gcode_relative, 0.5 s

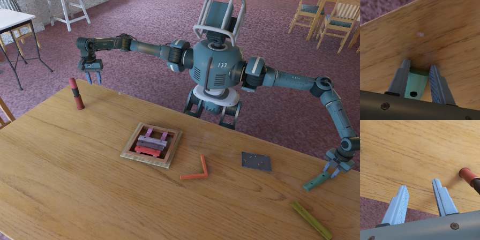R 400 -539 1022, -1 1 -100, 50 -86 -1, 39. L 222 707 773, 1 0 -100, 56 83 0, 31. Base. Camera 1164 308 1718, -67 -30 -67, -43 90 3

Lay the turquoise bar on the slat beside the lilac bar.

T1 G91 G1 X0.1 Y0.2 Z-1.0
T2 G91 G1 X2.2 Y-9.6 Z43.3 A0.0 B0.0 C0.0 S0.2
